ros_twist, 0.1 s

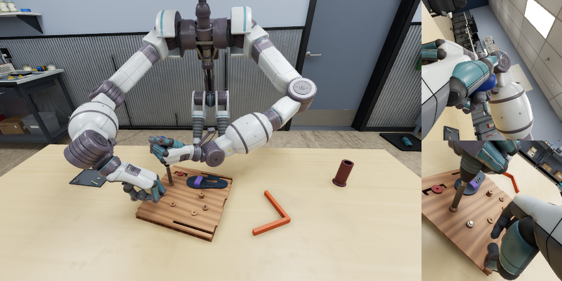R 817 -134 52, 1 -1 -100, -1 100 -1, 1, tips 24 42 133, 27 74 135, 9 54 93. L 684 -152 215, -24 -90 36, -97 26 0, 0, tips 86 -117 98, 31 -43 89, 7 -42 74. Base. Camera 1233 127 550, -85 -9 -52, -8 100 -3

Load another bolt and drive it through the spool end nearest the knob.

right_twist: {linear: {x: 0.000, y: 0.000, z: 0.000}, angular: {x: 0.00, y: 0.00, z: 0.00}}
right_gripper: {position: 0.001}
right_thumb: {thumb_x: 0.000, thumb_y: 0.000, thumb_z: 0.000}
right_index: {index_x: 0.000, index_y: 0.000, index_z: 0.000}
right_middle: {middle_x: 0.000, middle_y: 0.000, middle_z: 0.000}
left_twist: {linear: {x: 0.000, y: 0.000, z: 0.000}, angular: {x: 0.00, y: 0.00, z: 0.00}}
left_gripper: {position: 0.000}
left_thumb: {thumb_x: 0.000, thumb_y: 0.000, thumb_z: 0.000}
left_index: {index_x: 0.000, index_y: 0.000, index_z: 0.000}
left_middle: {middle_x: 0.000, middle_y: 0.000, middle_z: 0.000}
cmd_vel: {linear: {x: 0.000, y: 0.000}, angular: {z: 0.00}}
